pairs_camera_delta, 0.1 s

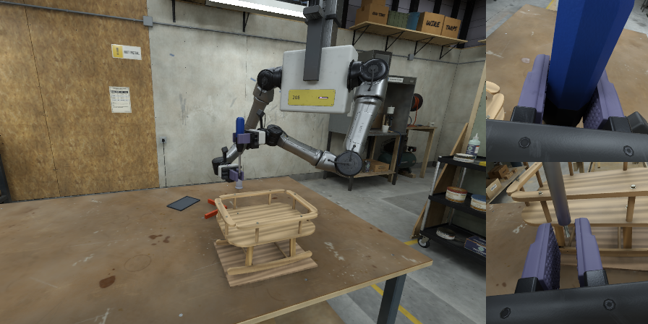R -19 60 977, 54 23 -81, -84 11 -53, 18. L -20 -96 922, -87 12 -48, -49 -23 84, 32. Base. Camera 519, 3 -97 -25

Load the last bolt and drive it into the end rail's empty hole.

R: position x=+0 y=+0 z=+0 grip=+5 | L: position x=+0 y=-1 z=+0 rotation rx=+0.2 ry=+0.0 rz=+0.0 grip=-12 | base forward=+0 left=+0 turn_left=+0.0
